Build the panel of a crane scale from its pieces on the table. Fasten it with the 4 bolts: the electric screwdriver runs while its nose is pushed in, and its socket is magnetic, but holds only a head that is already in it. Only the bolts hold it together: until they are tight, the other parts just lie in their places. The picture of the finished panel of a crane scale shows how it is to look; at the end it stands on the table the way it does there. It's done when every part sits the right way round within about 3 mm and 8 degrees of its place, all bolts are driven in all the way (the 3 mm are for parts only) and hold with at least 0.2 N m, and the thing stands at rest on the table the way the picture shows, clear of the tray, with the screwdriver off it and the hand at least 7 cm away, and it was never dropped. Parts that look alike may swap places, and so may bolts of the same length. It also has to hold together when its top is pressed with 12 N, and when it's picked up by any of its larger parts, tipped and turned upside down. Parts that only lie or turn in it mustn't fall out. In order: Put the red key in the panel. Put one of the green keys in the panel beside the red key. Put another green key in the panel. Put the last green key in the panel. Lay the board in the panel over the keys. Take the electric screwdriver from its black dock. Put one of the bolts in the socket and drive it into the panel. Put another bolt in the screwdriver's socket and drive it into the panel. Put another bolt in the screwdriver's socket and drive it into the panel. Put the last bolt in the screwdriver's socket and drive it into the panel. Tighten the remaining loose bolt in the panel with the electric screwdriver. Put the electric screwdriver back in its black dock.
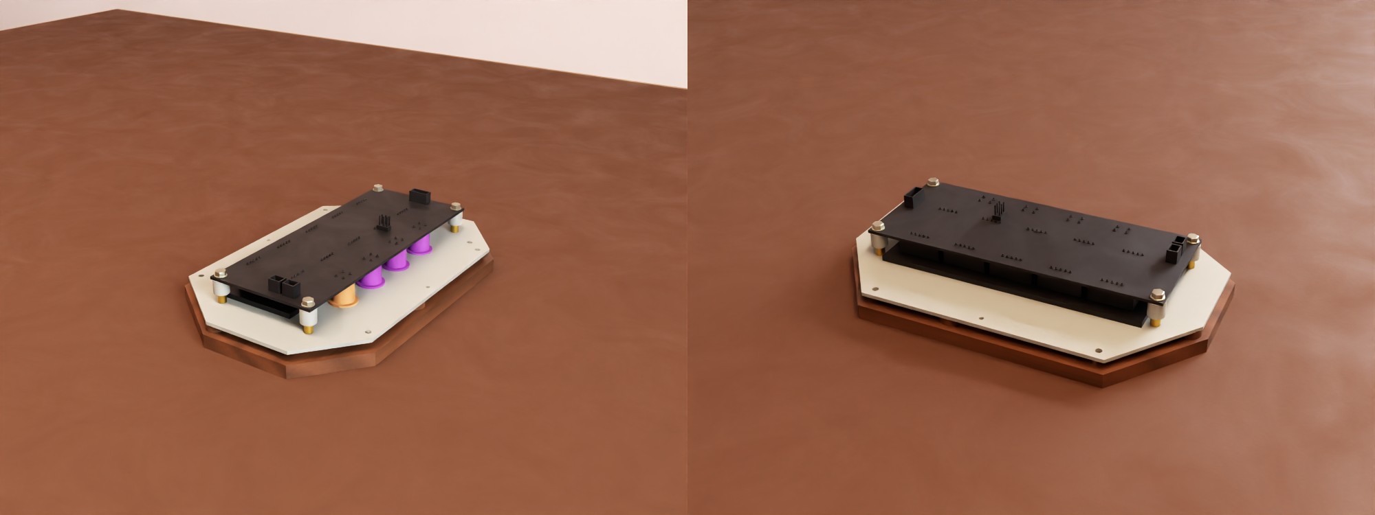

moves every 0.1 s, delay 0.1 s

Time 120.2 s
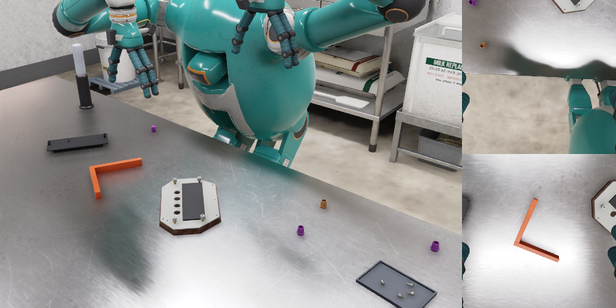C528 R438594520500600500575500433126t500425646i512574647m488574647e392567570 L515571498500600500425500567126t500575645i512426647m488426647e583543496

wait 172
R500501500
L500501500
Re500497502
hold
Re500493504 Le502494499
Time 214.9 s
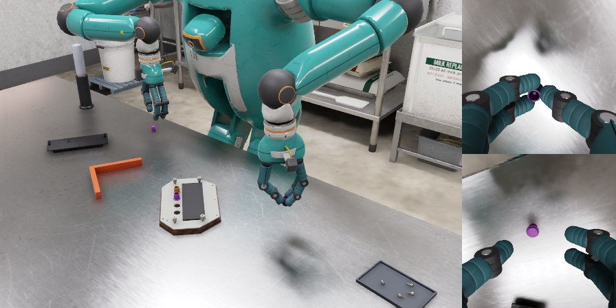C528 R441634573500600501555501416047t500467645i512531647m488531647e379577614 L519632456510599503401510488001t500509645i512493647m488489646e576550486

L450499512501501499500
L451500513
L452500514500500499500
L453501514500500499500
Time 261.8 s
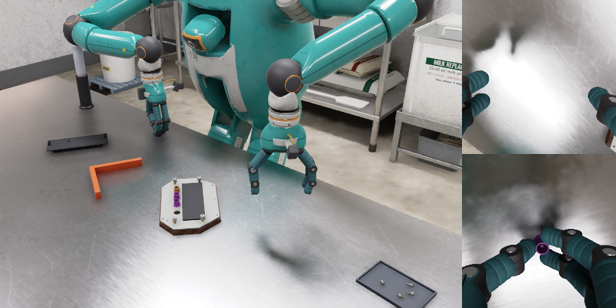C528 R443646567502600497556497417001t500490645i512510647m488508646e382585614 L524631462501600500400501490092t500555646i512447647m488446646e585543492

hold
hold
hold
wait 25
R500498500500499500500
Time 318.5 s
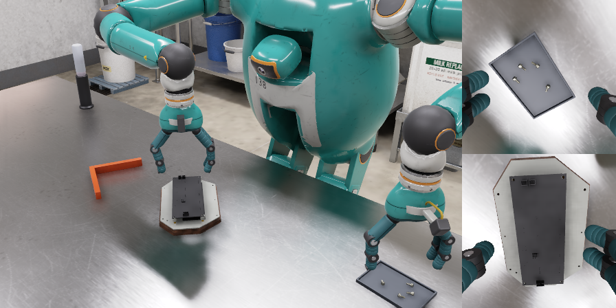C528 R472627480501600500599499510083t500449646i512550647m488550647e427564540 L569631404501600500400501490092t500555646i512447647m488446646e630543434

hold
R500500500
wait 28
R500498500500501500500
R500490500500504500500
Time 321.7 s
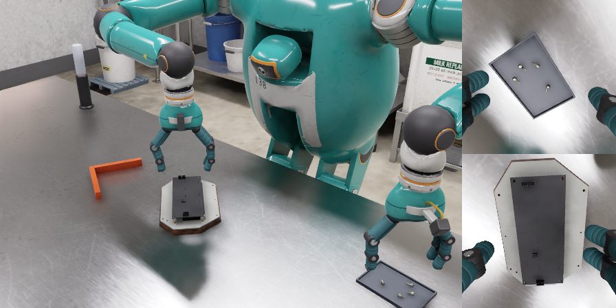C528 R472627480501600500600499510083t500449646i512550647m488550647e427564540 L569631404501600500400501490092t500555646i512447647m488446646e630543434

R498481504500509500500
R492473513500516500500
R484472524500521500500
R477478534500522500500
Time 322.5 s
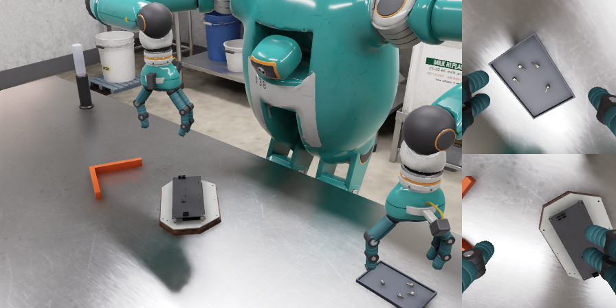C528 R456610503500600499590499456083t500449646i512550647m488550647e417554567 L569631404501600500400501490092t500555646i512447647m488446646e630543434

R473490542501522499500e496481554
R472489542501522500500
R471489542501522500500
R472490541501522500500
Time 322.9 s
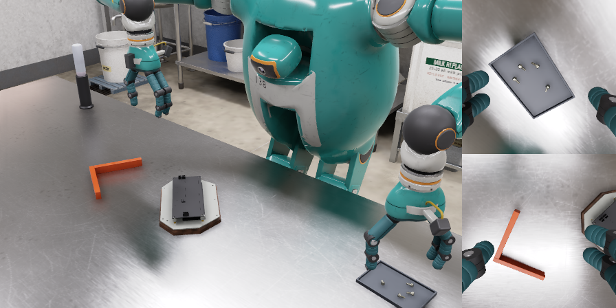C528 R443605524501600500568499427083t500449646i512550647m488550647e417545591 L569631404501600500400501490092t500555646i512447647m488446646e630543434

R472490541500521500500
R472491542500521500500
R472491543501522500500
R473490542501522500500
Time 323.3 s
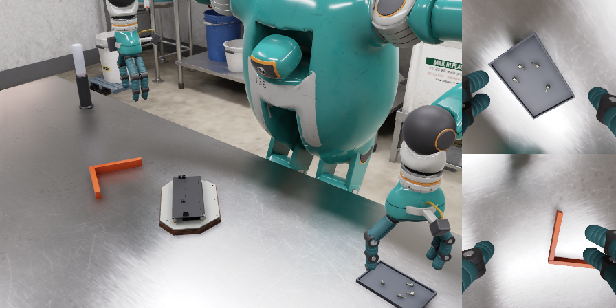C528 R431601542501600500541500409083t500449646i512550647m488550647e425534614 L569631404501600500400501490092t500555646i512447647m488446646e630543434

R472489542500522500500
R472488543500522500500
R472488544501522500500
R472488543501522500500
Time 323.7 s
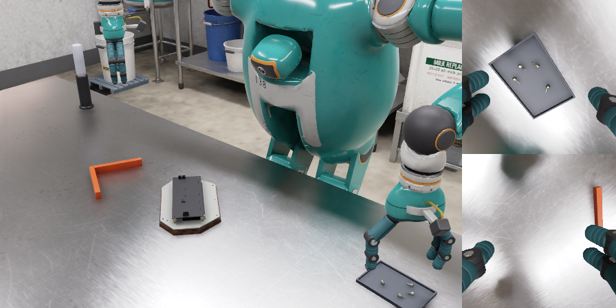C528 R419596561501600500509500400083t500449646i512550647m488550647e439521629 L569631404501600500400501490092t500555646i512447647m488446646e630543434

R471489543501521500500e528484520
R471490543500521500500
R472490544500522501500
R473489544501522501500
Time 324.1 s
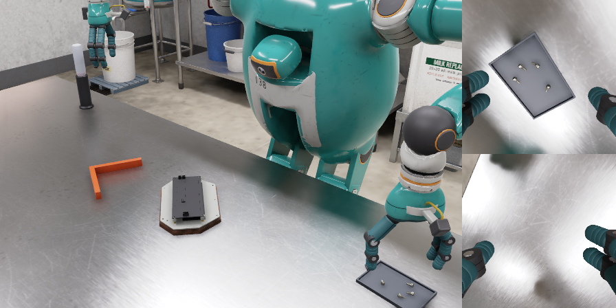C528 R409592577500600499480499402083t500449646i512550647m488550647e451515636 L569631404501600500400501490092t500555646i512447647m488446646e630543434

R473488543501522500500
R471489543501522500500
R470491543501522500500t500503500i500499500m500499500
R470494542500522500500t500506500i500496500m500496500
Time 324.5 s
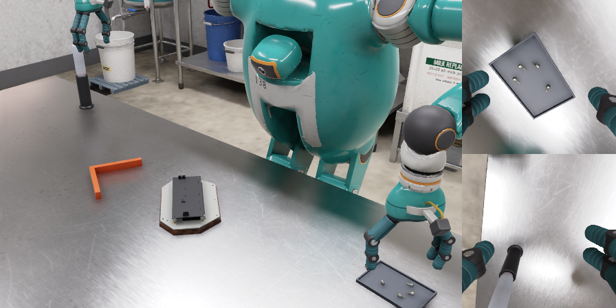C528 R397587596501600500450500414083t500450646i512550647m488549647e456512637 L569631404501600500400501490092t500555646i512447647m488446646e630543434

R470497542500522501500t500513500i500491500m500491500
R471501542501522501500t500523497i500482499m500482499
R471503542501522500500t500524496i500481498m500481498
R472505540501521500500t500496500i500499500m500499500
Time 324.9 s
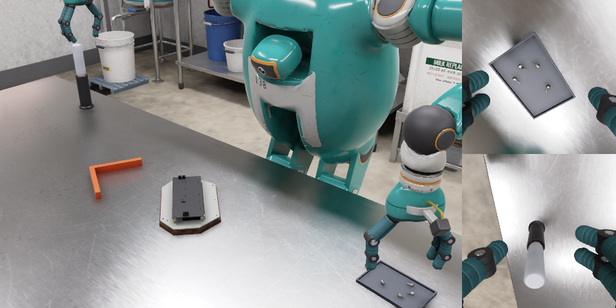C528 R384587614501600500424500435046t500471644i512534646m488534646e453513636 L569631404501600500400501490092t500555646i512447647m488446646e630543434

R476507534500518501500i500507501m500507501
R483506525500513501500
R490504517501508500500
R496503508501504500500
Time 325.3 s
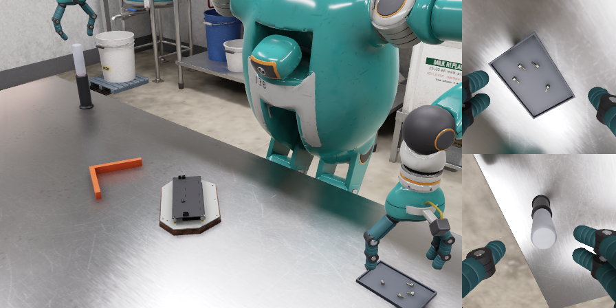C528 R376590626501600500412501452065t500459645i512540647m488540647e449516635 L569631404501600500400501490092t500555646i512447647m488446646e630543434

R499501502
hold
hold
hold
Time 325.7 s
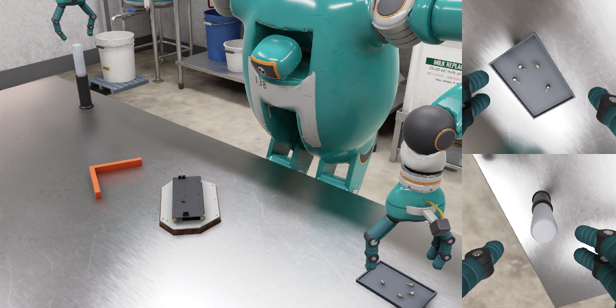C528 R376590626500600500412500453065t500458645i512541647m488541647e448516635 L569631404501600500400501490092t500555646i512447647m488446646e630543434

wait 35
Rt500503500i500498500m500498500
R499505500t500506500i500496500m500496500
R499512499t500515498i500489499m500489499
R499521497499500499500t500525494i500481496m500481496
R500527496t500531490i500475494m500475494
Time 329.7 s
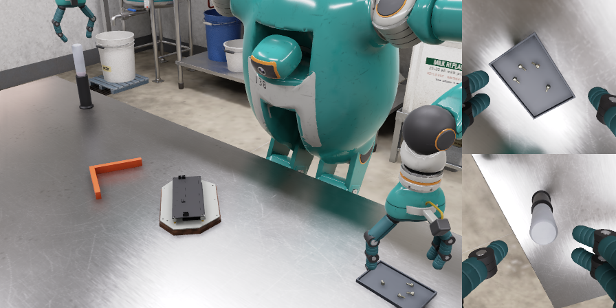C528 R376593626500600500412500453049t500468644i512534646m488534646e447517634 L569631404501600500400501490092t500555646i512447647m488446646e630543434

R501530498t500491502i500504501m500504501
R501531500t500480505i500512503
R501541500t500475507i500514503m500515503
R499535501t500490502i500507501m500507501
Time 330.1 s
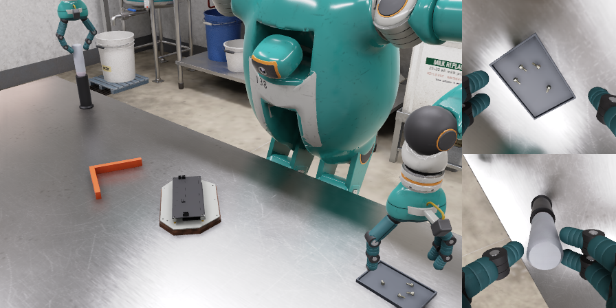C528 R376606625501600499412501453046t500468645i512532646m488532646e444521633 L569631404501600500400501490092t500555646i512447647m488446646e630543434

R501526501t500498500i500502500m500502500
R502519501t500502500
R501514500
R500511500
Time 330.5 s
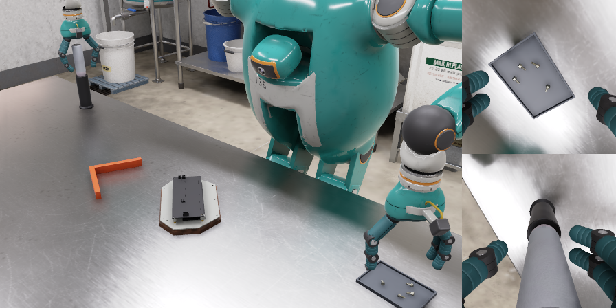C528 R376617626501600499412501453055t500463646i512535647m488536647e441523632 L569631404501600500400501490092t500555646i512447647m488446646e630543434

R500507500t500501500
hold
hold
hold
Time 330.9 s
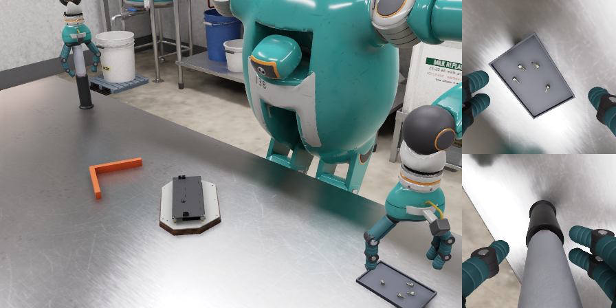C528 R376619626501600499412500453055t500464646i512535647m488536647e441524631 L569631404501600500400501490092t500555646i512447647m488446646e630543434

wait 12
Rt500504500i500497500m500497500
R498501500t500504499
R497502500t500514497i500490498m500490498
R498502500t500523493i500482496m500482496
R499501500t500533487i500473492m500473492
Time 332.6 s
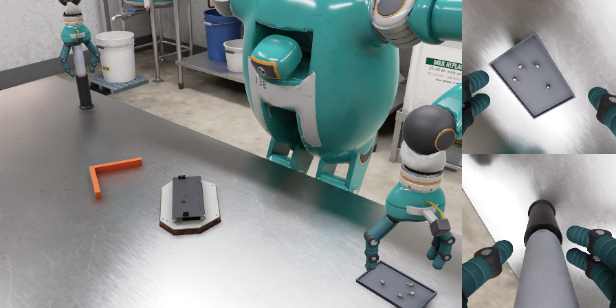C528 R376620626501600499412501453032t500477643i512526645m488526645e440525631 L569631404501600500400501490092t500555646i512447647m488446646e630543434

Rt500494502i500502501m500502501
Rt500486505i500507503m500508503
Rt500484505i500508503m500510503
Rt500492502m500505502
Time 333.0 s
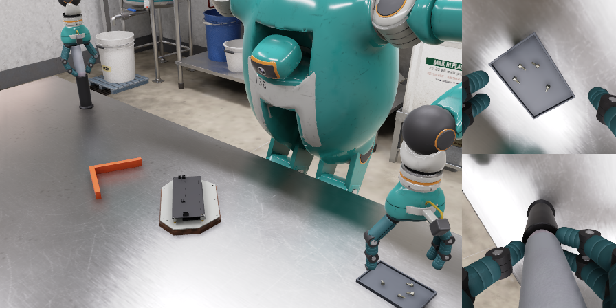C528 R375620626501600499412501453040t500471646i512528647m488527646e440525631 L569631404501600500400501490092t500555646i512447647m488446646e630543434

Rt500499500i500501500m500501500
Rt500505499i500496499m500496500
Rt500509497i500493498m500494498
Rt500519494i500485496m500486496
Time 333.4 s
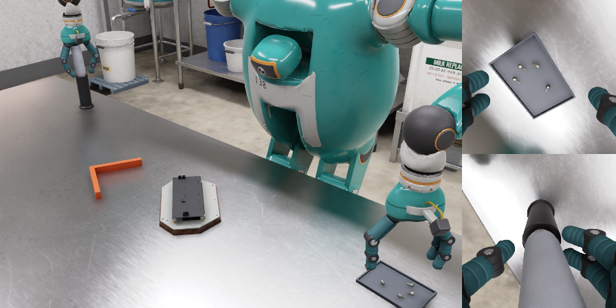C528 R375620626501600499412501453039t500471646i512527647m488527647e440525631 L569631404501600500400501490092t500555646i512447647m488446646e630543434

Rt500527489i500478493m500479493
Rt500519493i500484495m500485495
Rt500522490i500479492m500482494
Rt500524488i500477491m500481493
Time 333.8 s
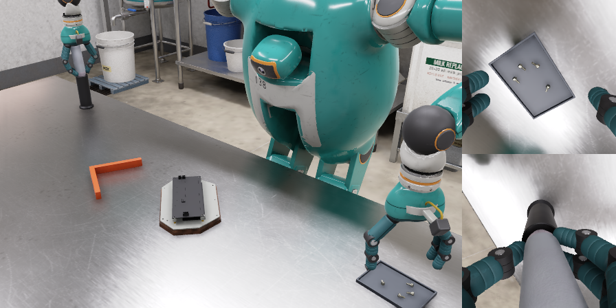C528 R375620626501600499412501453020t500482642i512520645m488519644e440525631 L569631404501600500400501490092t500555646i512447647m488446646e630543434

Rt500526487i500475490m500479492
Rt500526487m500478492
Ri500475490
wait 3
R500496500m500479491
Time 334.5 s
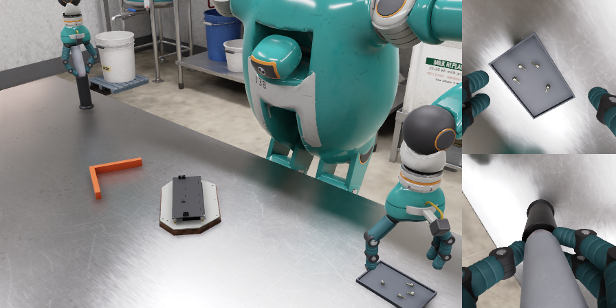C528 R375620626501600499412500453019t500482643i512520645m488518645e440525631 L569631404501600500400501490092t500555646i512447647m488446646e630543434

R500490500
R500484500
R501479500
R501473500
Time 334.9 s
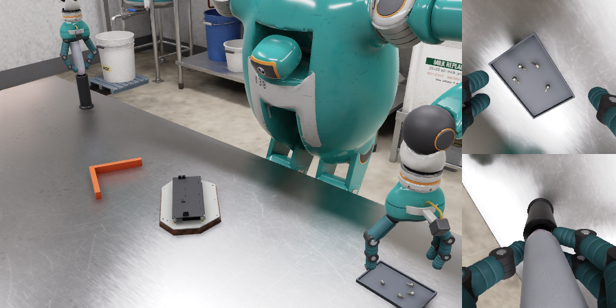C528 R376613626501600499412500453019t500482643i512520645m488518645e442522632 L569631404501600500400501490092t500555646i512447647m488446646e630543434

R501468500
R501465500500500499500
R500464500e509495506
R500464500
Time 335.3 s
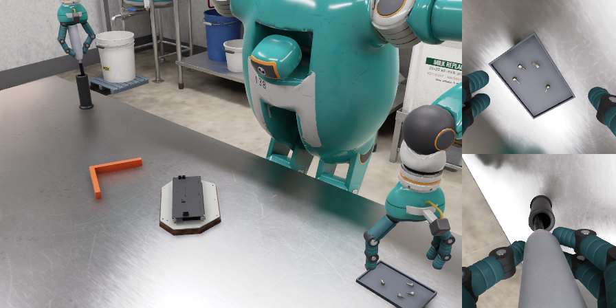C528 R376600626501600499412501453019t500482643i512520645m488517645e446519634 L569631404501600500400501490092t500555646i512447647m488446646e630543434

R500465500
R500472500i500475489
R499480499
R499489499
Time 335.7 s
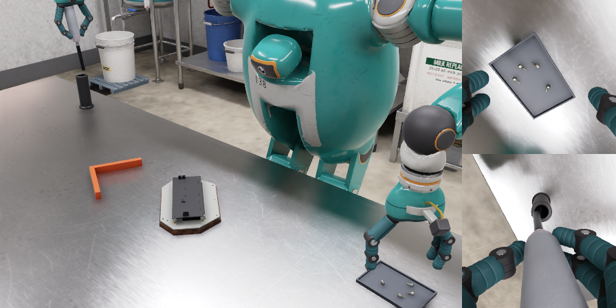C528 R375587626501600499412501453019t500482643i512520645m488517645e448517635 L569631404501600500400501490092t500555646i512447647m488446646e630543434

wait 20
Ri500474489
hold
hold
hold
hold
hold
hold
hold
hold
hold
hold
Li500499500
Rt500526487 Lt500504501i500496501m500497501
Lt500510501i500489501m500490501
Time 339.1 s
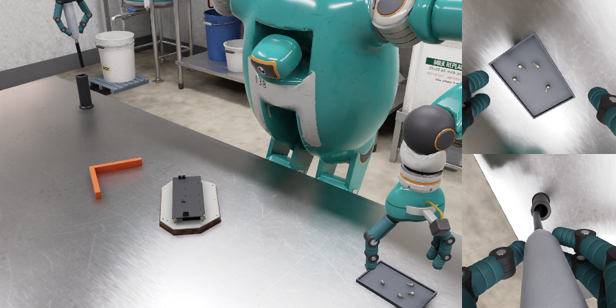C528 R375587626502600499412501453019t500482643i512520645m488517645e448517635 L569631404501600500400501490094t500556646i512445647m488445647e630543434

Lt500514501i500485501m500484501
Lt500513500i500485499m500484500
Lm500490499
Lt500506499i500495499
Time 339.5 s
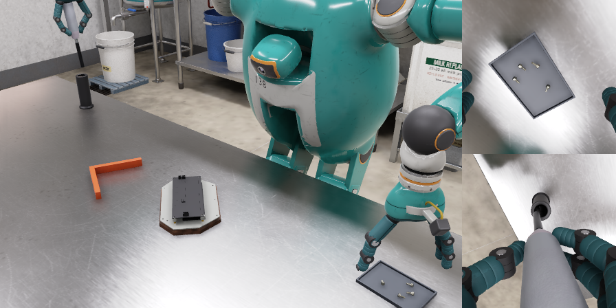C528 R375587626502600499412501453019t500482643i512520645m488517645e448517635 L569631404501600500400501490126t500572647i512428647m488426647e630543434

hold
hold
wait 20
Rt500526488
hold
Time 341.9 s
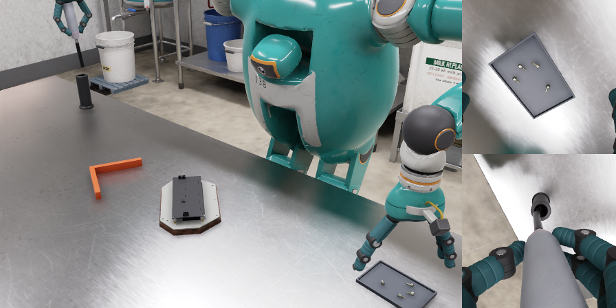C528 R375587626502600499412501453019t500482643i512520645m488517645e448517635 L569631404501600500400501490126t500575646i512426647m488426647e630543434

hold
Rt500526487
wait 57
Ri500474488
hold
hold
hold
hold
hold
hold
hold
hold
hold
hold
hold
hold
hold
hold
hold
hold
hold
hold
hold
hold
hold
hold
hold
hold
hold
hold
hold
hold
hold
hold
hold
hold
hold
hold
hold
hold
hold
hold
hold
hold
hold
hold
hold
hold
hold
hold
hold
hold
hold
hold
hold
hold
hold
hold
Lt500492500i500508500m500508500
L499500501500498500500t500488500i500512500m500512500
L498500502500497500500i500511500m500511500
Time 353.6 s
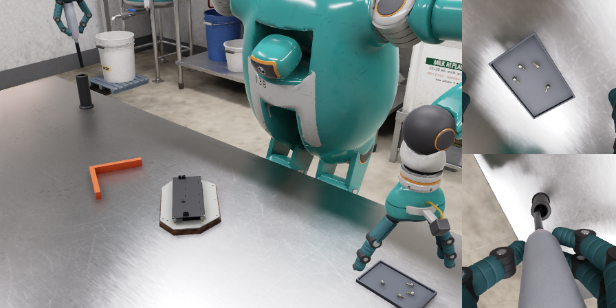C528 R375587626502600499412501453019t500482643i512520645m488517645e448517635 L569631404501600500401501490123t500571646i512431647m488431647e630543434

L498500503500497501500t500491499i500510499m500511499
L498500504500497501500t500493500i500511500m500511500
L498500504501496500500t500494500i500511500m500511500
L498500503501496500500t500494500i500512500m500512500
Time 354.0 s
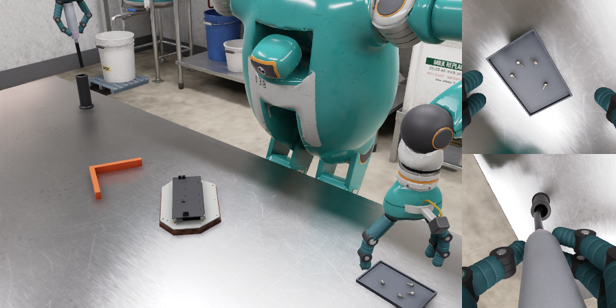C528 R375587626502600499412501453019t500482643i512520645m488517645e448517635 L568631406500600500401500484094t500558646i512446647m488447647e630543434

L498501503500496501500t500493500i500511498m500512497
L498501504500495501500t500493499i500511493m500512492
L498502504501494501500t500492499i500512487m500513485
L498503504501493501500t500491498i500512486m500511487
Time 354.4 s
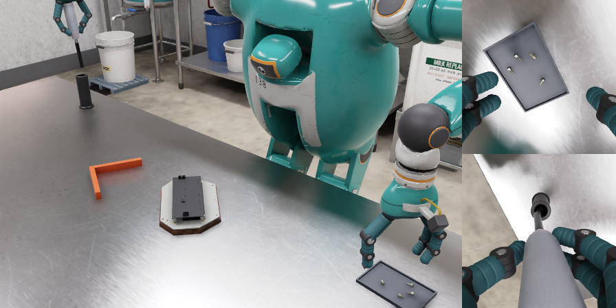C528 R375587626502600499412501453019t500482643i512520645m488517645e448517635 L567631407499600501403499477070t500550645i512462640m488463639e630543434

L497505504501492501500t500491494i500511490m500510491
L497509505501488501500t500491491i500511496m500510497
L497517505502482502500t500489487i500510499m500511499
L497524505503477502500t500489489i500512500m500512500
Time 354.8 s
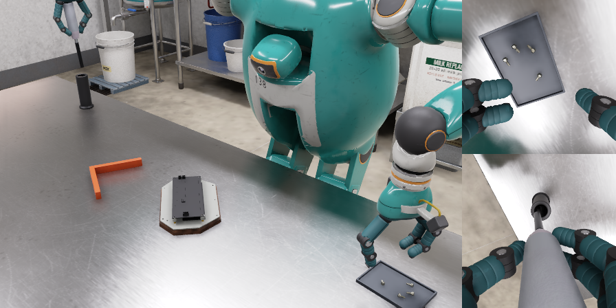C528 R375587626502600499412501453019t500482643i512520645m488517645e448517635 L565635410497600502409498459044t500537636i512475631m488476631e630545433

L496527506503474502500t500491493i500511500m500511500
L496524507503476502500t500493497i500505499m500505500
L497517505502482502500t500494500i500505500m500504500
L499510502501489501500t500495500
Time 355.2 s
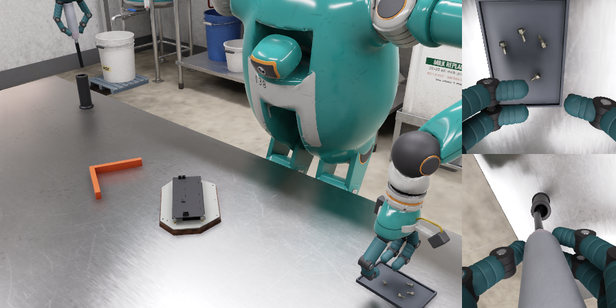C528 R375587625502600499412501453019t500482643i512520645m488517645e448517635 L564645412493600505426498433026t500528629i512484631m488485631e629551432

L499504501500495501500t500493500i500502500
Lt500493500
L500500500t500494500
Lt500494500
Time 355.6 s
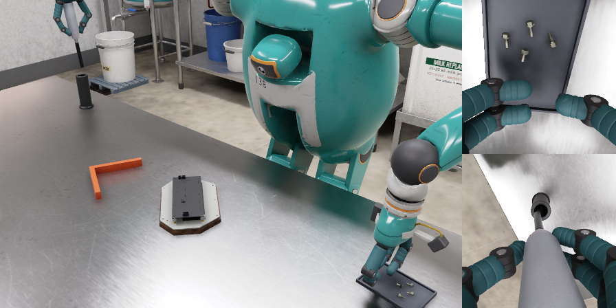C528 R375587626502600499412501453019t500482643i512520645m488517645e448517635 L563646412492600505431498428016t500520630i512486631m488486631e629551432

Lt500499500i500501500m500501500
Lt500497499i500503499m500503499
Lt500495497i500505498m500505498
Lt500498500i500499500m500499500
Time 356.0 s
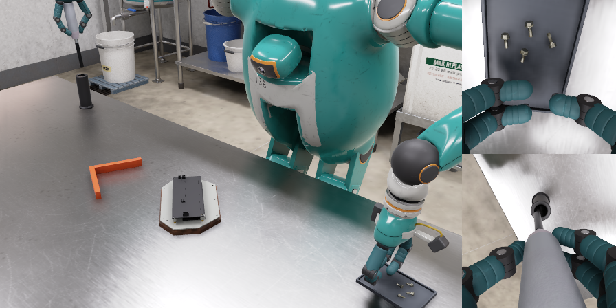C528 R375587626502600499412501453019t500482643i512520645m488517645e448517635 L563646412492600505431498428011t500516629i512488630m488488630e629551432

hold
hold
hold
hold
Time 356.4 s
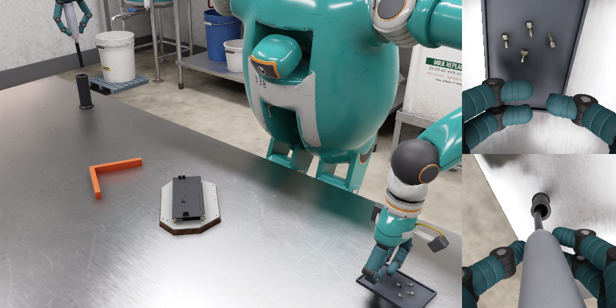C528 R375587626502600499412501453019t500482643i512520645m488517645e448517635 L563646412492600505431498428011t500515629i512487630m488487630e629551432

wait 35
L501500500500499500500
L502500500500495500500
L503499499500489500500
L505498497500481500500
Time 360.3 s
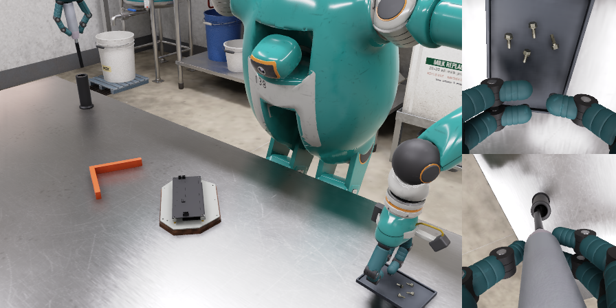C528 R375587626502600499412501453019t500482643i512520645m488517645e448517635 L564646412491600504437498423011t500515629i512487630m488487630e630551433

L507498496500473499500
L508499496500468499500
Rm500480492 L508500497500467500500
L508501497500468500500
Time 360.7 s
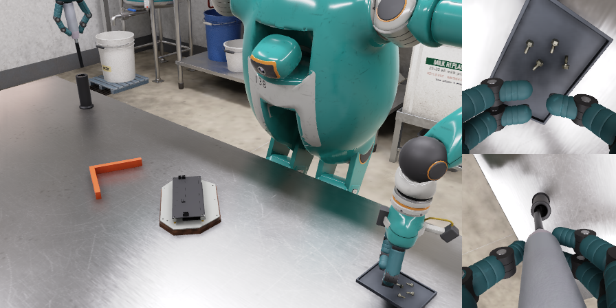C528 R375587626502600499412501453019t500482643i512520645m488517645e448517635 L567646410491600500476498403011t500515629i512487630m488487630e632548434

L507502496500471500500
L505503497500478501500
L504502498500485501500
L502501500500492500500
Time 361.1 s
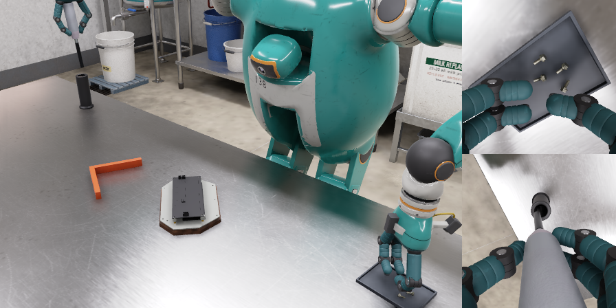C528 R375587626502600499412501453019t500482643i512520645m488517645e448517635 L570647409491600497510498400011t500515629i512487630m488487630e633548435

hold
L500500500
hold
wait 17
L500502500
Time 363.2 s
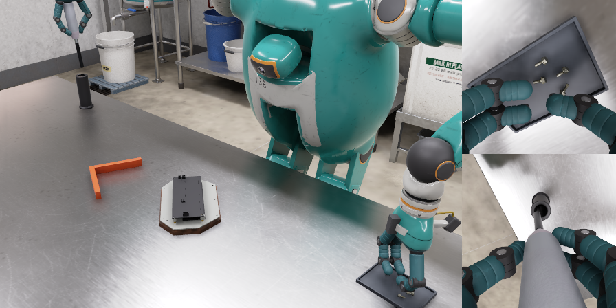C528 R375587626502600499412501453019t500482643i512520645m488517645e448517635 L570647409491600497512498401011t500515629i512487630m488487630e633548435

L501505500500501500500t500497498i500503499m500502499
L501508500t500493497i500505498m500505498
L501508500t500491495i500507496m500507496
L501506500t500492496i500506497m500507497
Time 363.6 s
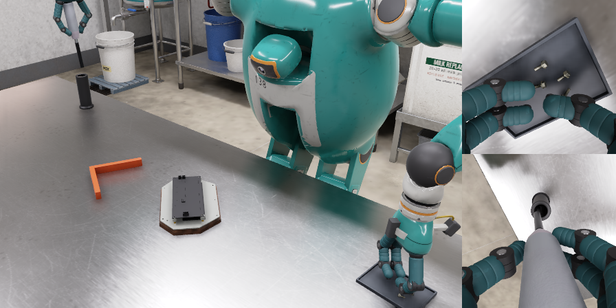C528 R375587626502600499412501453019t500482643i512520645m488517645e448517635 L570649409491600497511498401001t500509627i512491629m488491628e632550435

Lt500495498i500505498m500505498
L500501500t500497500i500504500m500504500
Lt500506505i500496504m500496504
hold
hold
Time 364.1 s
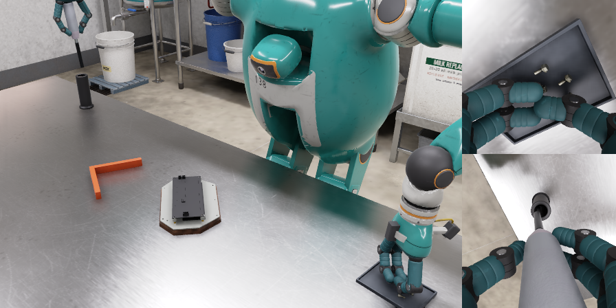C528 R375587626502600499412501453019t500482643i512520645m488517645e448517635 L570650409491600497511498401000t500507627i512493629m488493629e632550435

L500501500
hold
L500502500
L500503500
